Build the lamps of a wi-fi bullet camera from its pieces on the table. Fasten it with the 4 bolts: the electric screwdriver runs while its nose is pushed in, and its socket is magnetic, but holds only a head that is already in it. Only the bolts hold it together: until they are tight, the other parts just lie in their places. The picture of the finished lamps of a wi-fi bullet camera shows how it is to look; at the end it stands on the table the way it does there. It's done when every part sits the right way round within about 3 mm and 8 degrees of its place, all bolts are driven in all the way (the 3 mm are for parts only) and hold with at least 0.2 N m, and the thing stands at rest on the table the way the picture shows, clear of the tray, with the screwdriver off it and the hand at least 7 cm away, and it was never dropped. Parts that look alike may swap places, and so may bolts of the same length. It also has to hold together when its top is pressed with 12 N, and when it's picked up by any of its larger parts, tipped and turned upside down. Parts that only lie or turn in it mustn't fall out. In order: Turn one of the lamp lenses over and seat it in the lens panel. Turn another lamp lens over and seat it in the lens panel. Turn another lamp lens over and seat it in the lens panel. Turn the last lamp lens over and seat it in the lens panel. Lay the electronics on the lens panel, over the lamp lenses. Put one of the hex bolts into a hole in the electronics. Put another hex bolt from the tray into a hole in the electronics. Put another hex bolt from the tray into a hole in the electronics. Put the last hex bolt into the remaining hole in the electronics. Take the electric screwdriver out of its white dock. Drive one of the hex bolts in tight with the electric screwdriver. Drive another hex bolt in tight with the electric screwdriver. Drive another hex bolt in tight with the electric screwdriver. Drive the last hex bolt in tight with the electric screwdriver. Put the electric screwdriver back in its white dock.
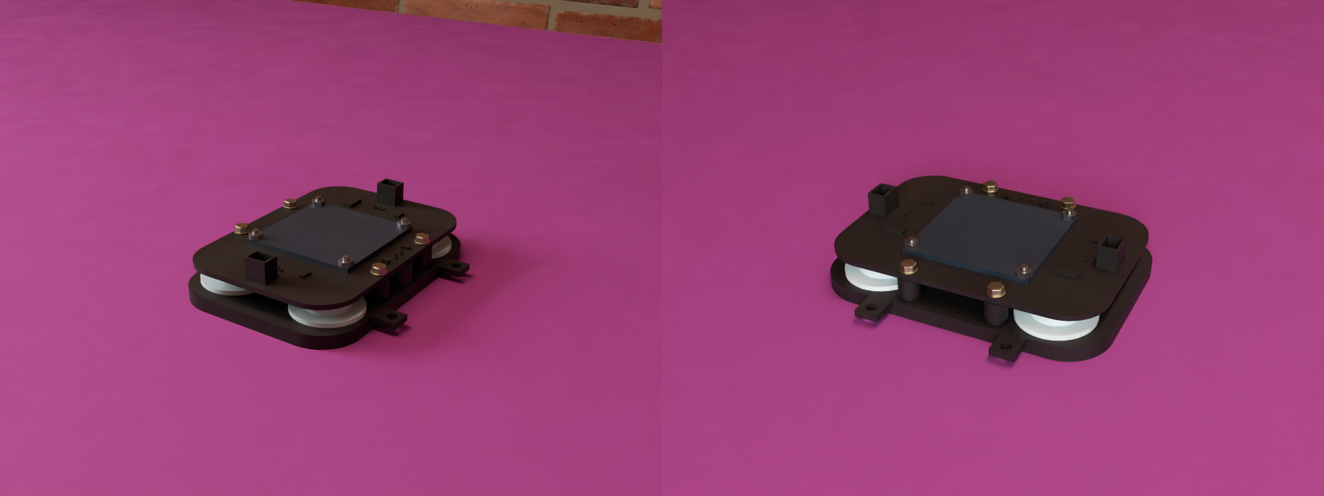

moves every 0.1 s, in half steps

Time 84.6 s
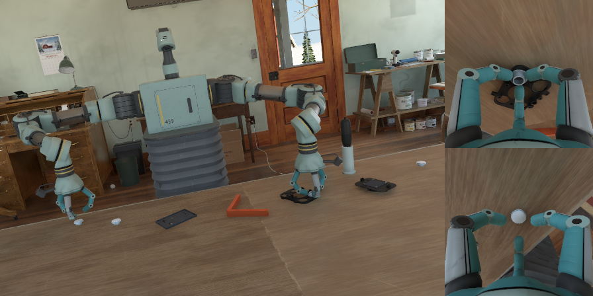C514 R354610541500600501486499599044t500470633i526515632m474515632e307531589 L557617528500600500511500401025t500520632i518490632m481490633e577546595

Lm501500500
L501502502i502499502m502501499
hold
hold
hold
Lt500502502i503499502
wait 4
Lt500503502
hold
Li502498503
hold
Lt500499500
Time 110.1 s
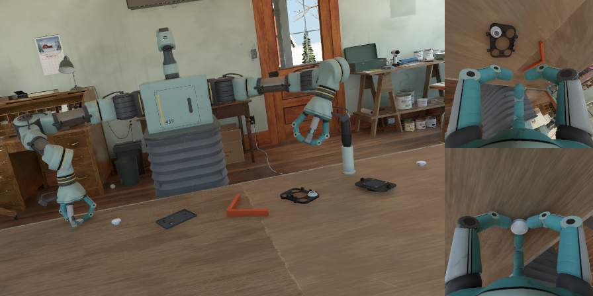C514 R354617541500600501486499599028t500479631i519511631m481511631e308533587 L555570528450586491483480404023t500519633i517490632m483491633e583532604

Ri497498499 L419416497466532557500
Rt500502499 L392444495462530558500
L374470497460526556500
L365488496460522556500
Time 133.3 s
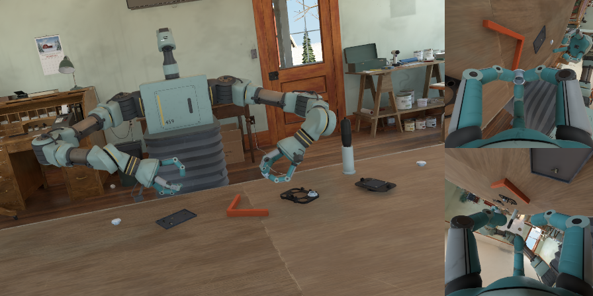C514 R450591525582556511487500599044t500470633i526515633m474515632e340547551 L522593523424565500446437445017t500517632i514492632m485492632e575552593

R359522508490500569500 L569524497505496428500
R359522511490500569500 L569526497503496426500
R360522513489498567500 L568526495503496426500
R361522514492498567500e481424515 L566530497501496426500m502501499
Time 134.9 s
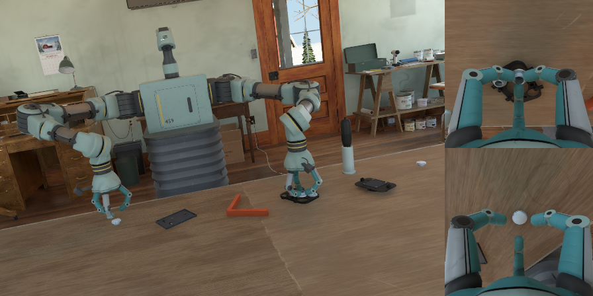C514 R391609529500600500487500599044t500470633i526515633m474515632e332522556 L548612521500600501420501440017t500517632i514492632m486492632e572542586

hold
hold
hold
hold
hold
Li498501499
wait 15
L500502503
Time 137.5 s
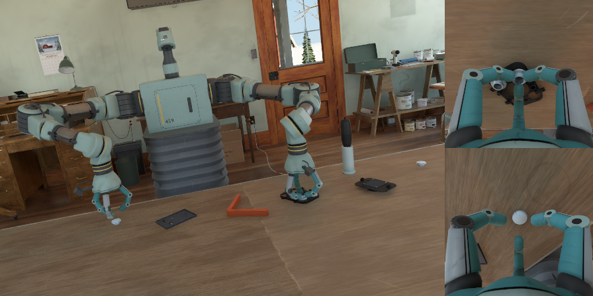C514 R391609529500600501487499599044t500470633i526515633m474515632e332522556 L548615521500600500420500440017t500517632i514492632m486492632e572543586

L500516503
L500512503
hold
Lt500500501
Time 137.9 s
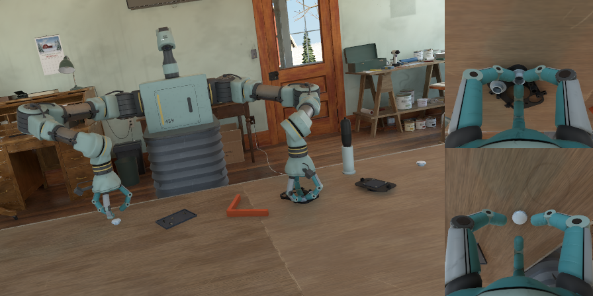C514 R391609529500600500487500599044t500470633i526515633m474515632e332522556 L548617521500600501420500440017t500517632i514492632m486492632e572544586

hold
Li499500500m501501500
Lt500500499i500500501m501500500
Lt500501499i501499500m499499500
Lt500503500i503498500m497498500
Lt500504500i504498500m496498500
Lt500505500i506497500m495497500
Lt500504501i506497501m495497501
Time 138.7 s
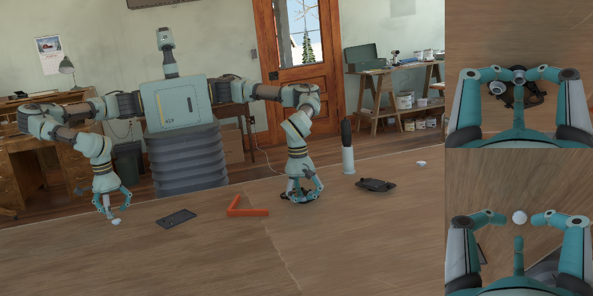C514 R391609529500600501487499599044t500470633i526515633m474515632e332522556 L548617521500600500420500440024t500521631i517491631m483490631e572544586

Lt500503501i506497501m495497501
Li503498501m497499501
Li500500501m500500501
Lm501501500
hold
Li499500500
hold
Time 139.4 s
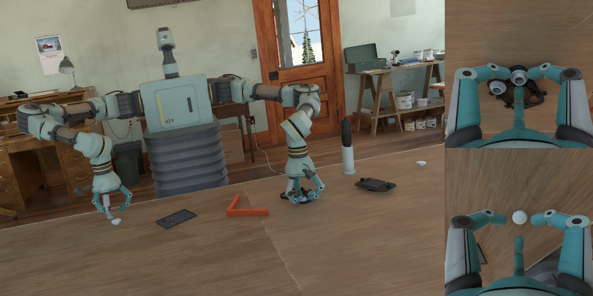C514 R391609529500600501487499599044t500470633i526515633m474515632e332522556 L548617521500600500420500440031t500524632i520488633m480488632e572545586

hold
hold
hold
hold
hold
hold
hold
hold
hold
hold
hold
hold
hold
hold
hold
hold
hold
hold
hold
hold
hold
hold
hold
hold
hold
hold
hold
hold
hold
hold
hold
hold
hold
hold
hold
hold
hold
hold
hold
hold
hold
hold
hold
hold
hold
hold
Li499499500
hold
hold
hold
hold
Li501500500
Li501501500
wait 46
R500500503 L500494503
R499512506 L500478503500500503500
R501524507e509510493 L501456502499500506500t500496500i497502500m503502500
R501532507 L503422500497500512500t500498499i498501499m502501499e512466509
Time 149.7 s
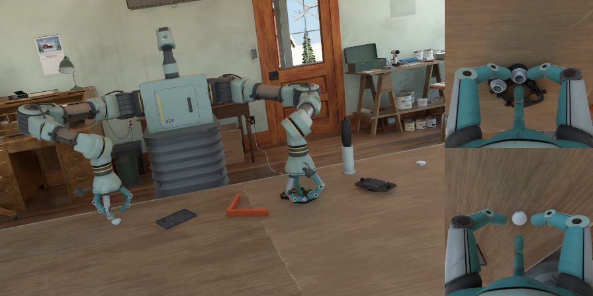C514 R391611530500600501487499599044t500470633i526515633m474515632e332523556 L548615521499600500420500440030t500523632i520489633m480489632e572544587

R502534506 L503396500497500522500t500497498i495503497m505503497
R502530503 L504372502494500538500t500497498i494503497m505503497
R501530502 L504360505492500552500t500497499
R498520501 L507356505491500560500
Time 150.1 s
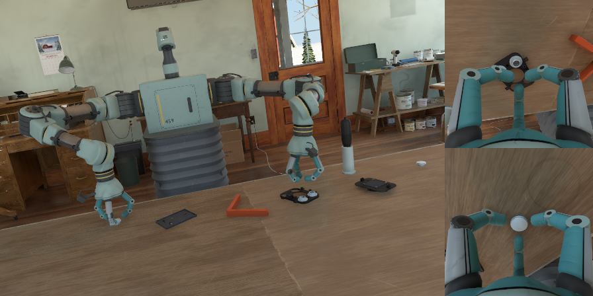C514 R391616530500600501487499599044t500470633i526515633m474515632e334525554 L548598521483599498421486440019t500519631i514492630m485492630e576537591

R498510501t500506500i496498500m503498500 L507354505491498563500t500498500i498501500m502501500
Rt500513500i490494500m510494500 L504354505491498563500t500498500m502501500
Ri490494500 L494352505492500565500t500501502i504498503m497498503
Rt500501499i498499499m502499499 L472364509490500569500t500502502
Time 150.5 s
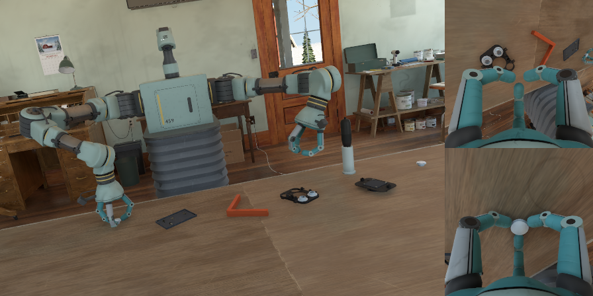C514 R391618530500600501487499599028t500480633i520511633m481511633e334526554 L548576522452588494431458440016t500517631i513492630m487492630e579532596

Rt500501498i496498497m504498497 L445382510490500571500
Rt500501497i496498496 L413418515490500571500
Rt500503498i495497497 L386450520490500571500
Rt500502499i496498498 L372486521490500571500
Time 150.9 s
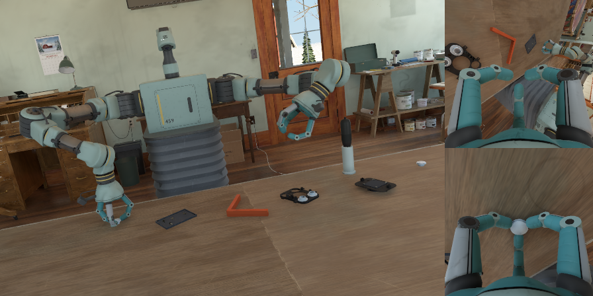C514 R391618530500600501487499599027t500479631i519511631m481511631e334526554 L536560523424564490452433444022t500519633i517491632m483490632e581535599

Ri497498499 L369516521491500573500
L390556518491498573500
L416592512493498572500
L448614508492498565500
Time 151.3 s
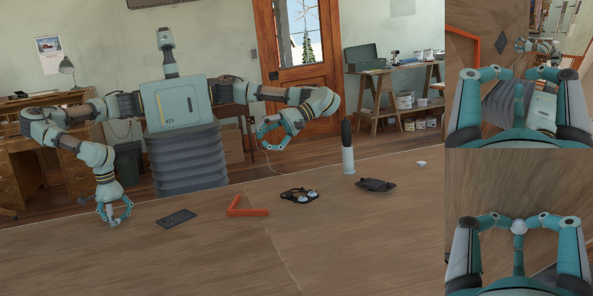C514 R391617530500600500487500599026t500479631i518510631m482510631e334526554 L519563525407535488476419447023t500519633i517491632m483490632e580551603

L474618505493498556500
L490600503495498542500
Rm502499500 L497576502496498531500
L498546504
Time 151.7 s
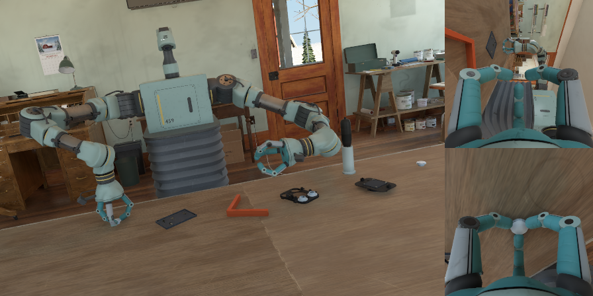C514 R391617530500600501487499599025t500480631i518510631m482510631e334526554 L515581526401504486503414450023t500519633i517490632m483490632e575567604

hold
L498506504500500503500
Ri498500500 L498500501
hold
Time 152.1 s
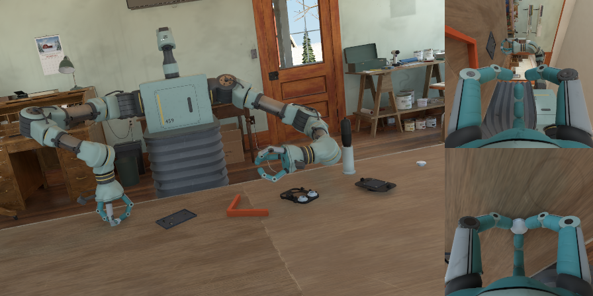C514 R391617530500600500487500599024t500480631i518510631m483510631e334526554 L515584526401500486507414450023t500519633i517490632m483490632e573570604

hold
hold
Rm502498499
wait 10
R500496503 L494496502
R500478503500500497500 L480496500
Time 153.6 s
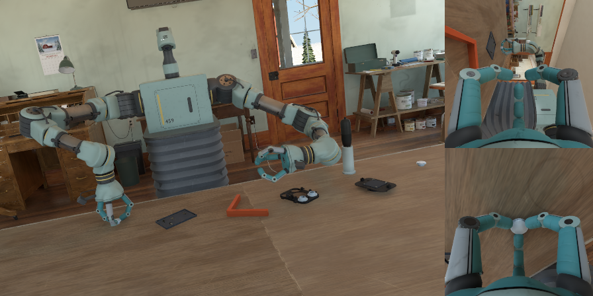C514 R391617530500600501487499599024t500480631i517510631m482510631e334526554 L515584526401500486507414450023t500519633i517490632m483490632e573570604

R507458502501500494500 L463496498
R528440501502500486500t500502500i497499500m503498499 L448496495
R556434500502500476500 L439496494
R584440497505500461500i497499499 L444496493
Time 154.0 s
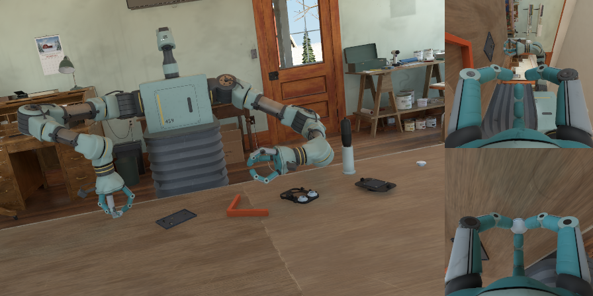C514 R396609530508600501487500599024t500480632i517510632m482509632e332523555 L507584525401500486507414450023t500519633i517490632m483490632e572571603

R608448495507500447500t500503499 L454496496
R622456491509500440500i497498499m504498498
R629460490509500437500t500503499m504498498
R635464491510500439500
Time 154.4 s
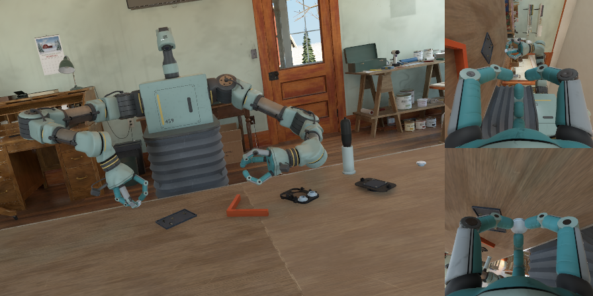C514 R415602529537593505487499599022t500481632i517510632m483509631e333527555 L503583524401500486507414450023t500519633i517490632m483490632e571573602

R636466492509500440500i497498498
R638468494509500440500
R636468495508500438500
R636466495508502438500
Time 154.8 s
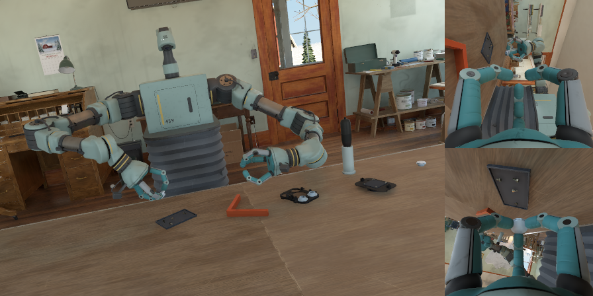C514 R437597527564577510486499599022t500482632i517510632m483509631e337536552 L503583524401500486507414450023t500519633i517490632m483490632e571573602

R636466495508502438500e550582479
R637468497508502438500
R637472497508502438500 L498498501
R639472496509502440500i497497498
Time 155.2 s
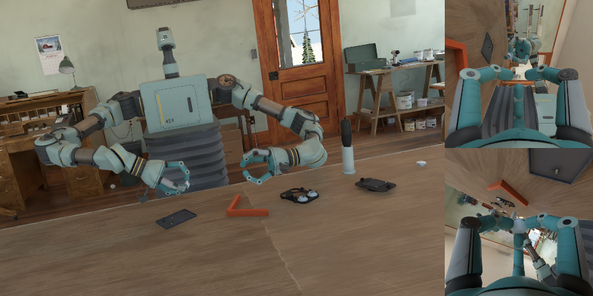C514 R459592526584552512486499599022t500482632i517510632m483509631e345549549 L503584524401500486507414450023t500519633i517490632m483490632e571572602

R639472493509502440500
R639470493509502440500
R635472494507502441500
R625474494507502444500
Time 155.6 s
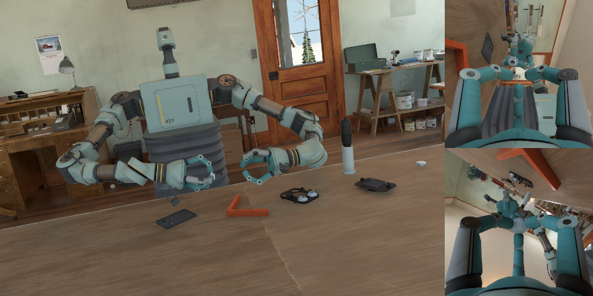C514 R481587525596523514486499599022t500482632i517510632m483509631e359568548 L503584524401500486507414450023t500519633i517490632m483490632e571573602

R609476496507502451500
R586482496505502461500
R561486500503502472500
R536492500
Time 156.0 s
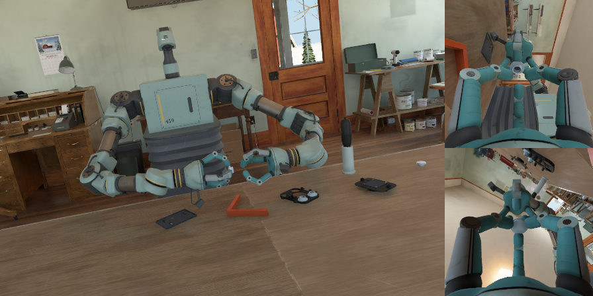C514 R494584524599504514486500599022t500482632i517510632m483509631e375582552 L503584524401500486507414450023t500519633i517490632m483490632e571573602

R515494503501500492500
hold
Rm503499499
R498496501
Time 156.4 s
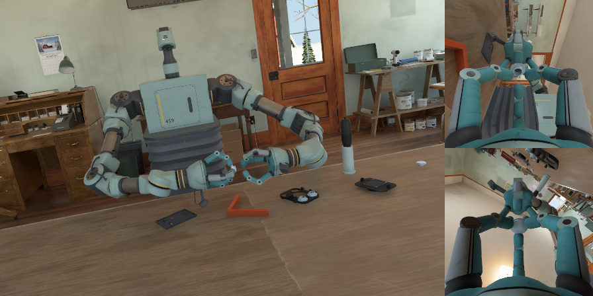C514 R496584524599500514486500599022t500482632i517510632m483509632e378584553 L503584524401500486507414450023t500519633i517490632m483490632e571573602

hold
hold
hold
hold
Rm503498498
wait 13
Ri496498497
hold
